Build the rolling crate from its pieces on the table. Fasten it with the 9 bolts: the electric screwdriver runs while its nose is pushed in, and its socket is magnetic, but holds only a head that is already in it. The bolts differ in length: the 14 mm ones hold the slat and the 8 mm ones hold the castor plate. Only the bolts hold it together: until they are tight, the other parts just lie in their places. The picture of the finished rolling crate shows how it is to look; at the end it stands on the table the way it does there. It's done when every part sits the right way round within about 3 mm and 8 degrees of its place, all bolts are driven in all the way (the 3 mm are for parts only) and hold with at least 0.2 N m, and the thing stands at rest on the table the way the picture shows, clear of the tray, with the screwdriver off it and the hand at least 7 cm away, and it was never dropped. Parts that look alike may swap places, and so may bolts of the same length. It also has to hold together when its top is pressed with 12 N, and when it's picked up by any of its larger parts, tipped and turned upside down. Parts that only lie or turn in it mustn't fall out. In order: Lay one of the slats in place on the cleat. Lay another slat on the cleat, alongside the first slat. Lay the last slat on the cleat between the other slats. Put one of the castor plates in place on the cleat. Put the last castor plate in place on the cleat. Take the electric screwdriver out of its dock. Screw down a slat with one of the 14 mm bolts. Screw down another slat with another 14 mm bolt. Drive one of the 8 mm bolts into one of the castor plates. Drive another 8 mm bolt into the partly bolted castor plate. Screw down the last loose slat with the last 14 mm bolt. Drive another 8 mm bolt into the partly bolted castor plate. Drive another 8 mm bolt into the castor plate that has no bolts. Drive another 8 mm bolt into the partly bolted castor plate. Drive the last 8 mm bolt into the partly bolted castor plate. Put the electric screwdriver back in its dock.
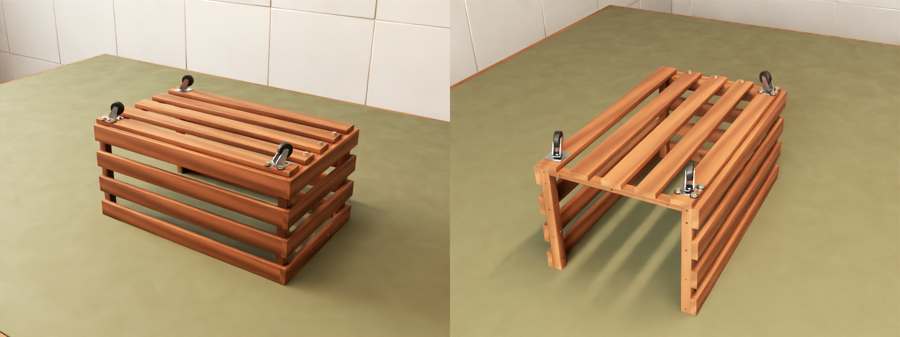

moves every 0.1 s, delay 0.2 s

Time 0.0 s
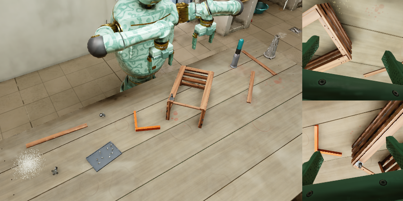C546 R511694494500600500585500553110e444643466 L571692544500600500585500552110e620659592

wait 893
R499500500500500500496 L500500500500499500500
R494500497500502500500 L502501499500495500500
R488501493500505500488 L506504498500488500494
R476502486500511500500 L512507496500476500500
R465503479500516500486 L518511494500465500496
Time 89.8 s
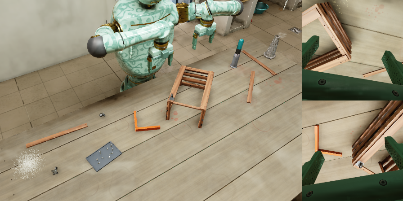C546 R510694493500600500586500552106e442644466 L571692543500600500584500555110e621659592

R458504474500519500500 L522513493500457500500
R455505472500521500485 L524514492500453499495
R454505471499522501500 L525515492500452499500
R454505471499521501487 L525516491500452500495
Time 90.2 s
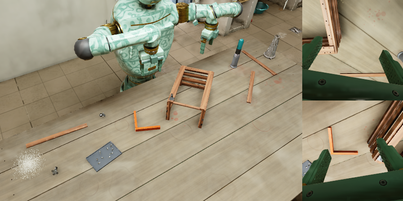C546 R497695485500600500594500533080e426647466 L578697541499600500550500587100e622663595

R454505472500521501500 L525516491500452500500
R455505472500521501491 L524515492500452499495
R461504475499518501500 L523515493500452499500e500516503
R469503480499515501497 L524516493499452499495
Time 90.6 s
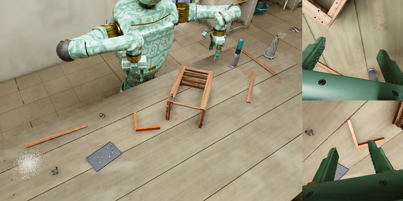C546 R478698473500600500600500502052e405653472 L589704537499600501481499598090e622669598

R479501486499511500500 L526516493499452499500
R486501492500507500500 L526516492500452499496
R493501496 L525515491500452500500
L525515491500452500495
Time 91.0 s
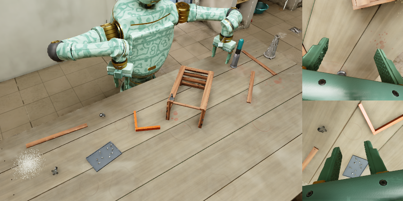C546 R464699464501600500598499480040e394658478 L600711534500600500421499561080e622675600

L525515491500452499500
L524515491500451499495
L524515492499451499500
L525515492499452499495e500506497
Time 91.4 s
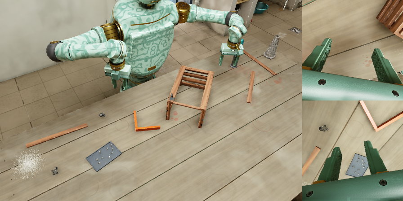C546 R462700463500600500597500477040e393659479 L610717530499600501400499495071e622680599

L525515492500452499500
L525515491500452500495
L524516491500452500500e498506493
L525516492500451499496
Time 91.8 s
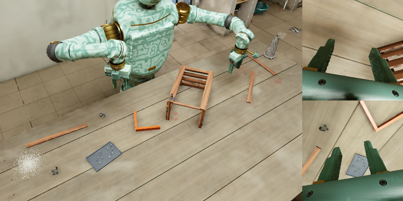C546 R462700463500600500597500477040e393660479 L621724527500600501428500430061e621684597

L525515491500452499500e498504491
L524516490500452499495
L525515491500452499500e498502488
L525515492499451499495
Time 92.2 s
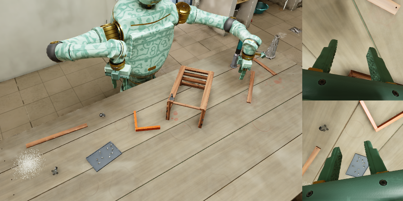C546 R462700463500600500597500477040e393659479 L631731523499600501491501400052e621687593

L525514491499451499500e497501486
L524515491500452499496
L523516491500456499500e495502482
L519521493499463499500
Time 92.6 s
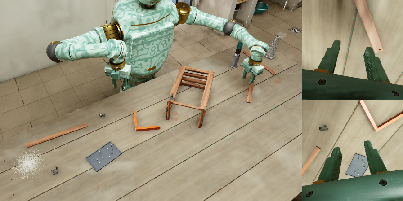C546 R462699463500600500597500477040e393660479 L642738519499600501559501419042e619689588

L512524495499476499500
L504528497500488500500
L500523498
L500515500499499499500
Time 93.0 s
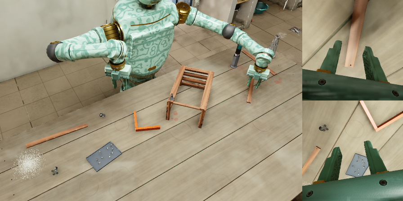C546 R462700463500600500597500477040e393659479 L650747516500600501592501461038e617691581

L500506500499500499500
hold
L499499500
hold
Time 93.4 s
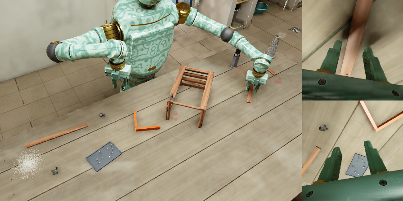C546 R462700463500600500597500477040e393659479 L650754516500600500593500464038e616695580

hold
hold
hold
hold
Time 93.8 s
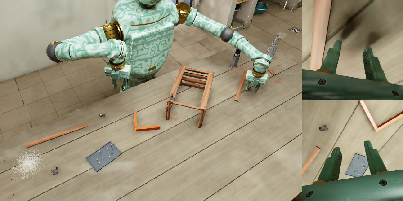C546 R462700463500600500597500477040e393659479 L650754516500600500593500464038e616695580

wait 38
L498499501
L495497502
L489494503500501500500
L480489504500502500500e505495515
L473486505500503500500
L469487505500504500500
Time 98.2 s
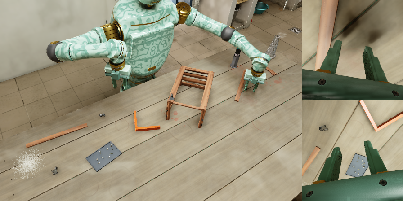C546 R462700463500600500597500477040e393659479 L647752516500600500593500463038e616695582

L471496505500503501500
L482509503500502501500
L493516502
L497514501
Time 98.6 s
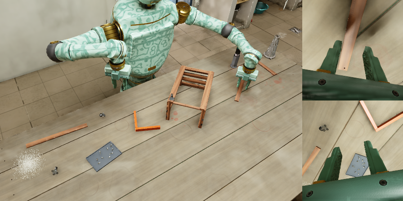C546 R462700463500600500597500477040e393659479 L635749518500600500591500459038e618694589

L499507500
hold
hold
hold
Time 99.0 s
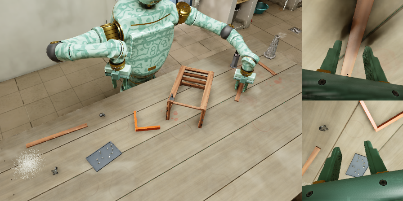C546 R462700463500600500597500477040e393659479 L634754518500600500591500458038e617696589

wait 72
L500502501
L502507501
L502510500
L501511500
L500509500
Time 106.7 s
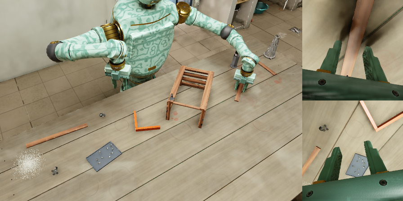C546 R462700463500600500597500477040e393659479 L634756519500600500591500458038e617697589

hold
hold
L500499500500500500462
hold
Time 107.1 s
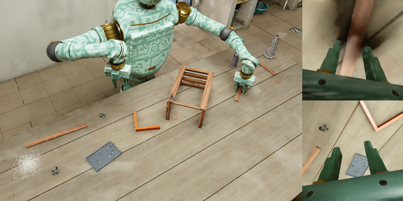C546 R462700463500600500597500477040e393659479 L635759518500600500591500458038e616699589

hold
L500500501
hold
hold
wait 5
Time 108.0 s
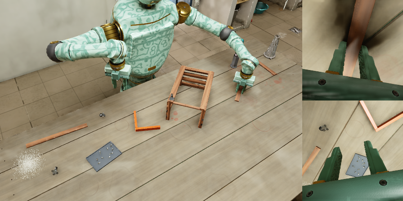C546 R462700463500600500597500477040e393659479 L635759518500600500591500458023e617699589

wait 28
L500499500
L500493500
L500485500
L498471500500502500500
L495460500500506500500
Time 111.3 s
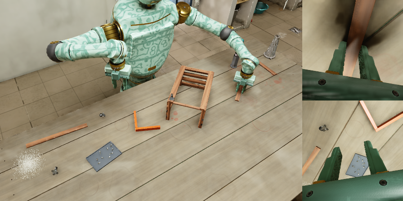C546 R462700463500600500597500477040e393659479 L635757518500600500591500458023e617698589

L490452500501514500500
L483450499501523500500
L476452499500533500500
L470455499500541501500
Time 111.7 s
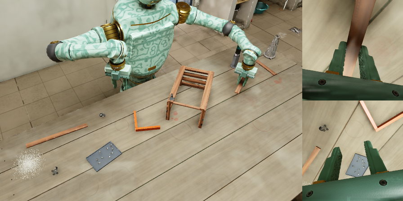C546 R462700463500600500597500477040e393659479 L632740518500600500584500445023e619691590

L465457499501546501500
L463460498501547500500
L460465497500548500500
L458471497500548501500
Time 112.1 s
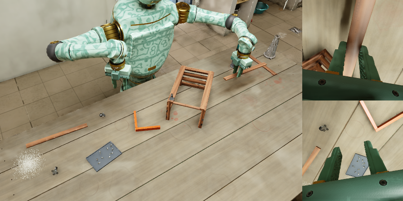C546 R462700463500600500597500477040e393659479 L619722518500600500538500408023e621680590

L455479497501548501500
L452485496501548500500
L450492496500548500500
L450497496500547501500
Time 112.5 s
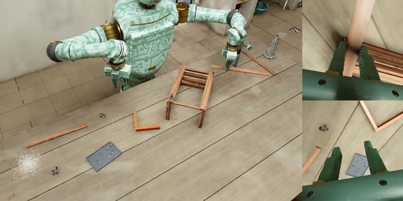C546 R462700463500600500597500477040e393659479 L601711517500600501470501405023e620671586

L450502496500546501500
L448504496500546501500
L445504496499546501500
L444504495499545500500
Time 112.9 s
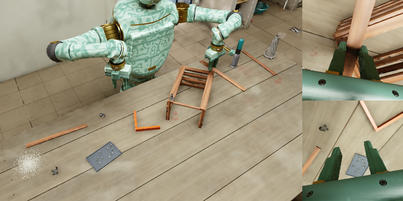C546 R462700463500600500597500477040e393659479 L580711515500600501416501446023e618668577

L446504496500544500500
L451506496500540501500
L465513497500530501500
L480519498500517501500
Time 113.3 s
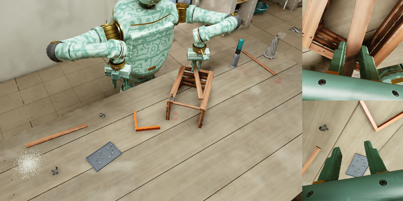C546 R462700463500600500597500477040e393659479 L558712513501600501400501509023e611666563

L492519499500507501500
L498513500
L500506500
L500502501499500500500
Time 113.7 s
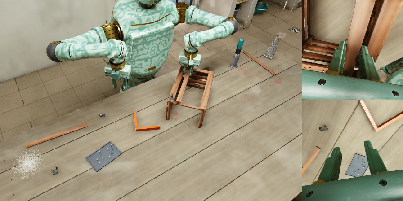C546 R462700463500600500597500477040e393659479 L550720512500600501405500531023e607669556

hold
L500499500
hold
hold
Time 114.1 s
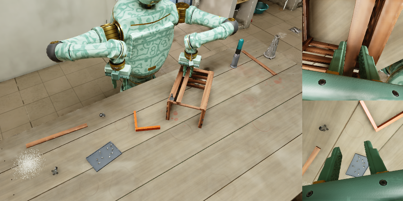C546 R462700463500600500597500477040e393659479 L551721512500600500405500531023e607670557

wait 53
L500501501
L501503501500501499500e500504499
L501503501
L500503501499500499500
L500502501
